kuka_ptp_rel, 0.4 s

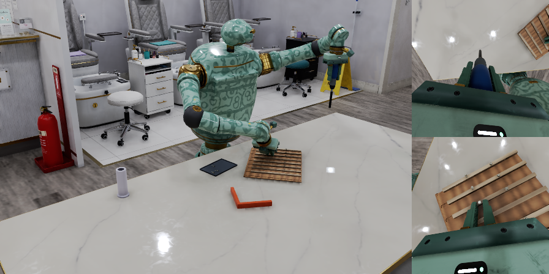R joints 83 35 -95 98 -87 61 -82, 441 -29 30, -26 61 -75, 91 41 2, 13. L joints 131 64 -92 101 164 -143 77, 465 359 333, 0 0 -100, -33 -94 0, 34. Torso joints 237. Base. Camera 1646 -1312 816, -74 56 -38, 60 80 0

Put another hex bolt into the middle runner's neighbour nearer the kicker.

R: PTP_REL {A1 0.26, A2 0.06, A3 0.08, A4 0.27, A5 0.00, A6 0.15, A7 0.26}
R: GRIP(13.1)
L: GRIP(0.0)
